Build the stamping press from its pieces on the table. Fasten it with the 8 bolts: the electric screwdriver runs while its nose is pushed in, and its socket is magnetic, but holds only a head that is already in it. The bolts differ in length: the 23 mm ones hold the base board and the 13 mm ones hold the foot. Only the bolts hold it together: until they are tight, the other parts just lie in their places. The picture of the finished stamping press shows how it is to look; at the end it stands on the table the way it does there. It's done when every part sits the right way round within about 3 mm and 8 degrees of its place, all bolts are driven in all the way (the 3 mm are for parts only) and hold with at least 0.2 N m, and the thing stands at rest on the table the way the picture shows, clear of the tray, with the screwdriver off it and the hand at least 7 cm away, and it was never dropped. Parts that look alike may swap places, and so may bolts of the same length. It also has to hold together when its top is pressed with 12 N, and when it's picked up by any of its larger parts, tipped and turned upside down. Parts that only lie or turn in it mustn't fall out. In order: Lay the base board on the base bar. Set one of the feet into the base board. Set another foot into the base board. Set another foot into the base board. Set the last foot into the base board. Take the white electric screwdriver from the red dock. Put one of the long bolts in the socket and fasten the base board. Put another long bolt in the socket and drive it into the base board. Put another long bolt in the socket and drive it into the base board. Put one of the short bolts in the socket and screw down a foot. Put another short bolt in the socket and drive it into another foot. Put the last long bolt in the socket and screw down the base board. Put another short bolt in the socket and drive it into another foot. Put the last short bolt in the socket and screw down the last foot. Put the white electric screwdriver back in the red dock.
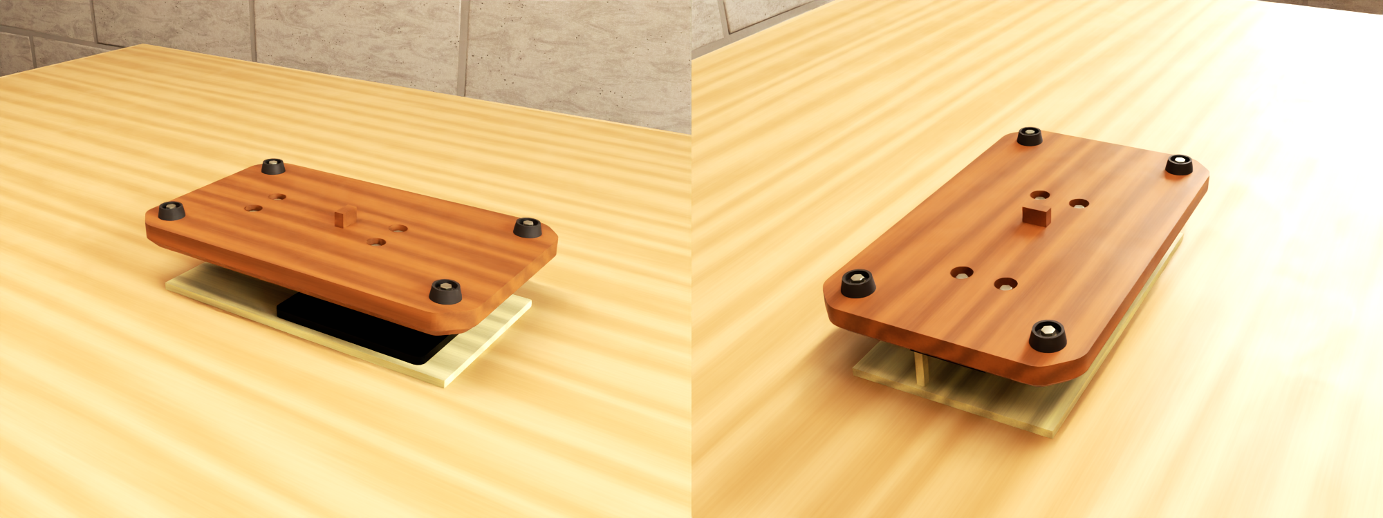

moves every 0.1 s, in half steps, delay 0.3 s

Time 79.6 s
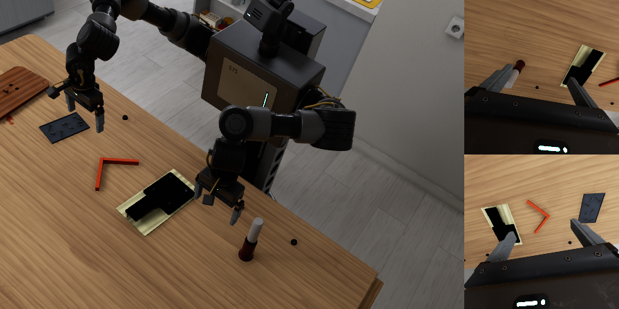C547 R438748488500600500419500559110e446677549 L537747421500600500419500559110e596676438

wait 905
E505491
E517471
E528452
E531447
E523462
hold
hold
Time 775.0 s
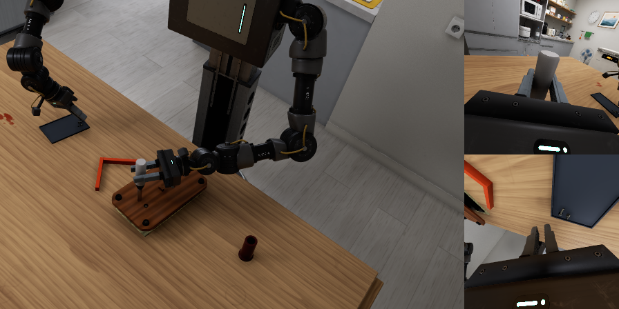C547 R420800541560580507431547555013e385707585 L477765456407504464464501593030e602754499

R493528520515508530500 L500512500
R498520513510504517500
hold
L502512499
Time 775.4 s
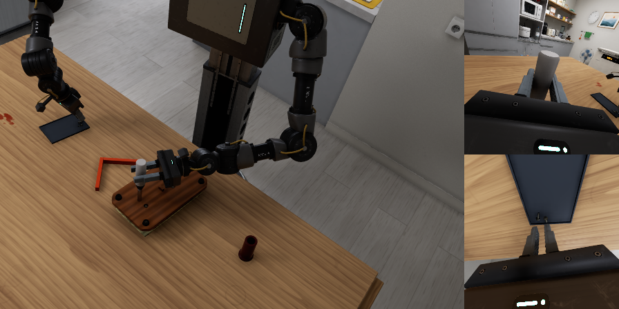C547 R416806547530593521425509566013e386707581 L477765456407504464464501593030e602754499

R499502498
L502512499
hold
hold
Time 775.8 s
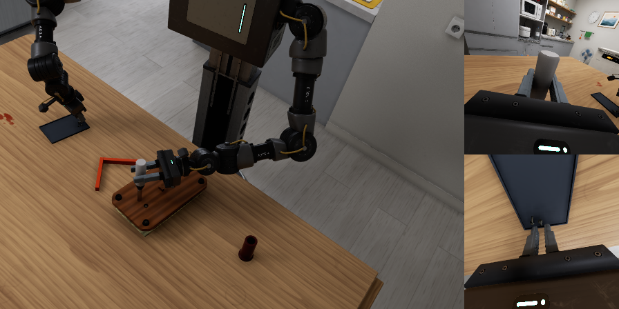C547 R416809549523594525426500567013e387708579 L477765456407504464464501593030e602754499

L502512499
hold
hold
L501512502
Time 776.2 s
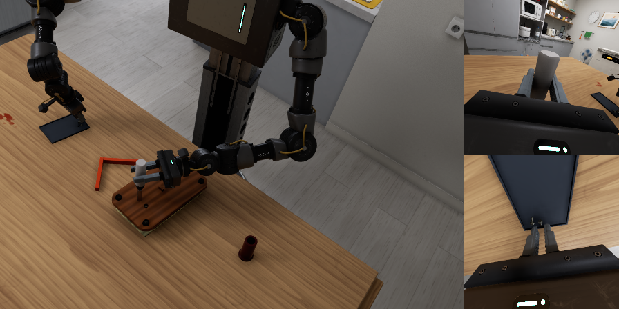C547 R416809549523594525426500567013e387709579 L477766456407504464464501593030e602754499

hold
L501514502
hold
hold
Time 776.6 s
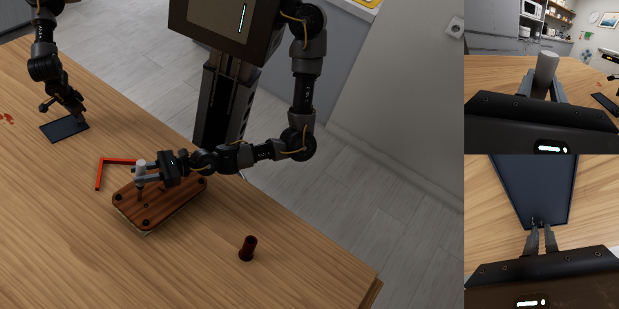C547 R416809549523594525426500567013e387708579 L477766456407504464464501593030e602754499

hold
hold
hold
hold
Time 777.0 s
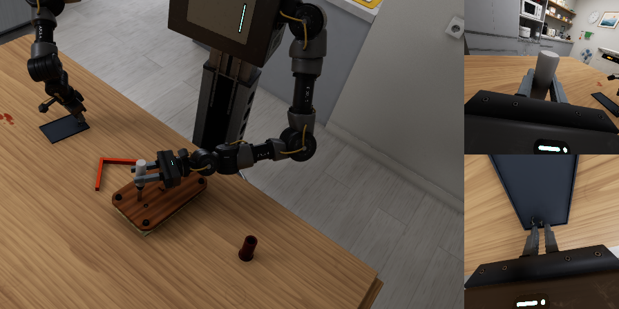C547 R416809549523594525426500567013e387708579 L477766456407504464464501593030e602754499

hold
hold
hold
hold
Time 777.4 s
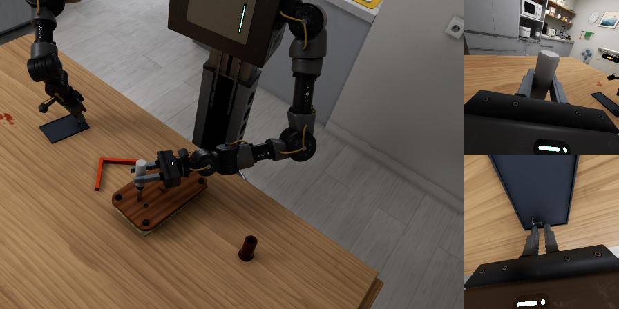C547 R416809549523594525426500567013e387708579 L477766456407504464464501593030e602754499

hold
hold
hold
hold
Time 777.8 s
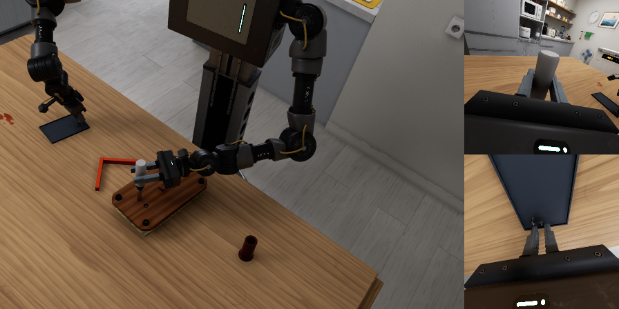C547 R416809549523594525426500567013e387708579 L477766456407503464464501593030e602754499

hold
hold
hold
hold
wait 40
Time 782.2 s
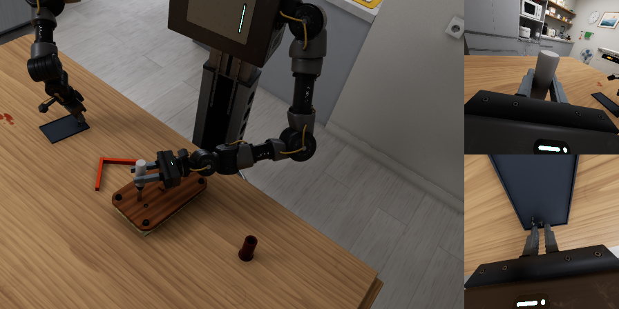C547 R416809549523594525426500567013e387708579 L477766456407503464464501593030e602754499

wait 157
R500502500
R501504502
R502510503
R502516503
R504516502
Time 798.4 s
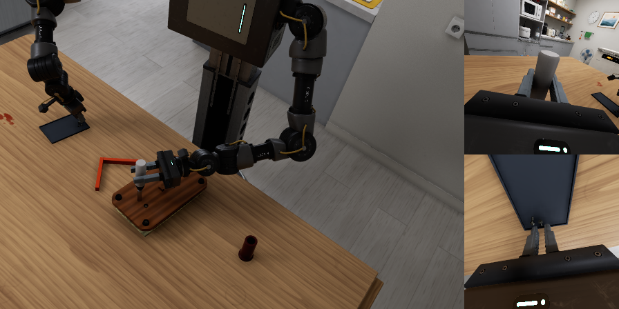C547 R416809549523594525426500567013e387709579 L477766456407503464464501593030e602754499

R504514502
R504510502
hold
hold
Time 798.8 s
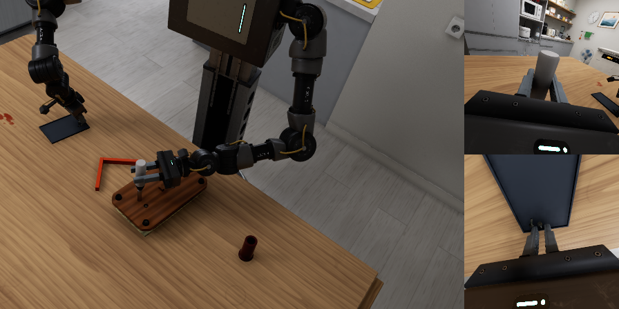C547 R416811549523594525426501567013e388710579 L477766456407503464464501593030e602754499

hold
R500502500500500500487
hold
hold
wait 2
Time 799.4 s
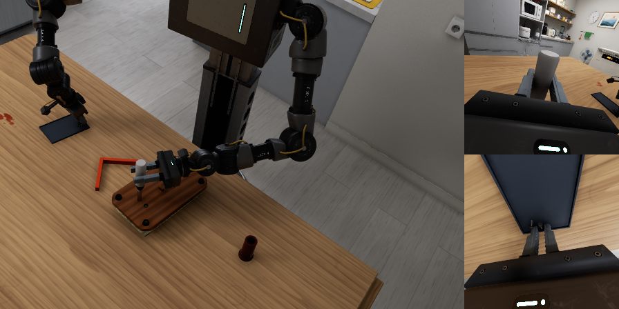C547 R417812550523594525426500567013e388711579 L477766456407503464464501593030e602754499

hold
R500500500 L502502499
R500494500 L502488499
R495492499 L503466501e511488482
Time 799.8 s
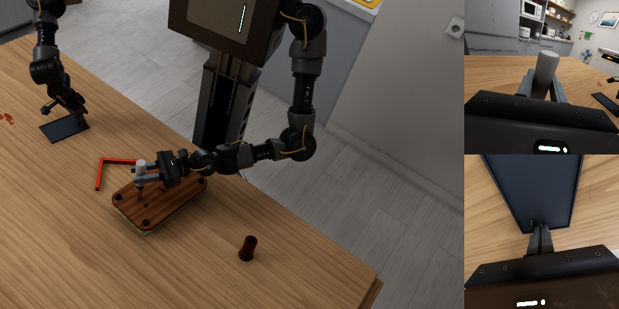C547 R416812550523594525426500567003e388711579 L477766456407503464464501593030e602754499

R489492497 L504438502
R485496497 L507418517
R481502499 L511418542500502500500
R483506498 L517428569500504500500
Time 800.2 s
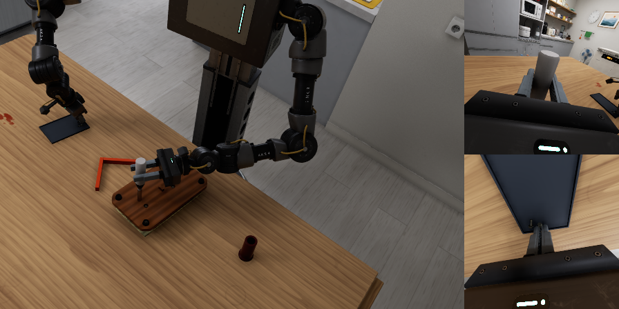C547 R416811549523594525426500567003e388710579 L477762456407505464464500593030e602753498

R490508499 L522438589501506502500
R498504501500500500514 L525450592501506502500
R503502501500500500510 L523460584499506503500
R501498502496500505500 L517470569500506500500e515506514
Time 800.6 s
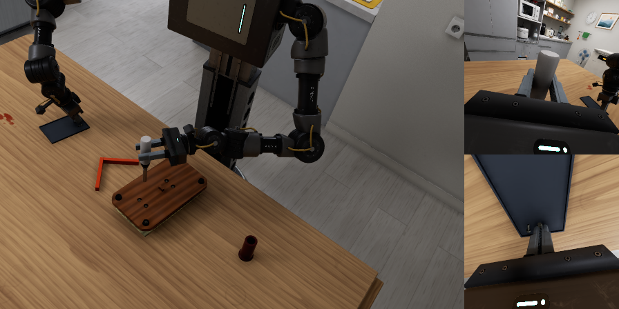C547 R412812549523594525426500567003e387710579 L480747466406505466466500594030e607751496

R500492500487500514500 L510480550500504500500
R499488503480500521500 L506484531500504500500
R501486502475500521500e483480547 L506490522
R501490502475502521500 L505492513
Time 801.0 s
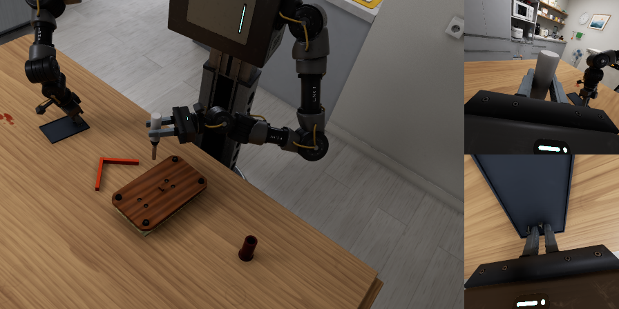C547 R412812549521595523426500567013e387710579 L484740481405505469469500595030e612753501

R501494497474502522500
R500498500481500518500
R500498500490500510500
hold
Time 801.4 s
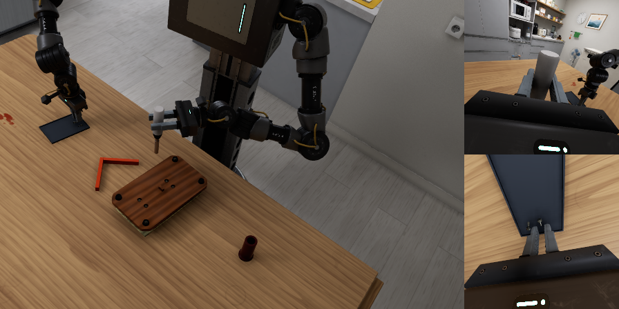C547 R412810549506600507426500568013e384707588 L485738485405505471471500596030e613753502

hold
hold
hold
hold
hold
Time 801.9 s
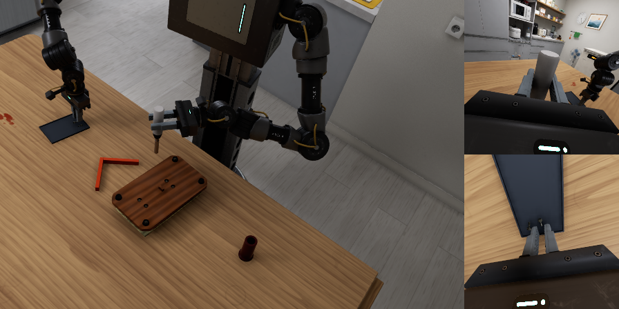C547 R412810549500600501426500568013e384707591 L485738485405505471471500596030e613753502

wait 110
R500502500
R498506501
R498510501
R500514500
R502516499
R502514499500500500487
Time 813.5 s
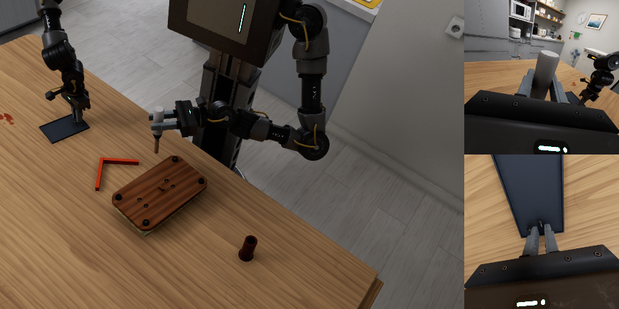C547 R412810549500600501426500568013e384707591 L485738485405505471471500596030e613753502

hold
hold
R501502502
hold
